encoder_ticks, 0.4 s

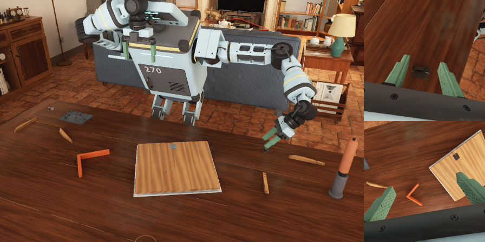R joints 143 2 -70 79 -71 113 -95, 429 42 382, 0 0 -100, 0 100 0, 110. L joints 65 98 -66 77 -34 74 -115, 347 592 47, 16 -62 -77, -97 -25 0, 52. Torso joints 354. Base. Camera 1526 624 784, -82 -29 -50, -34 94 1
3672,2068,1255,2947,1243,3339,970,110,2789,3159,1299,2919,1663,2889,738,52,354,0,0,2048

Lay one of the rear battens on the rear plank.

3672,2068,1254,2947,1243,3338,970,110,2749,3246,1473,3218,1243,2818,1155,52,354,0,0,2048
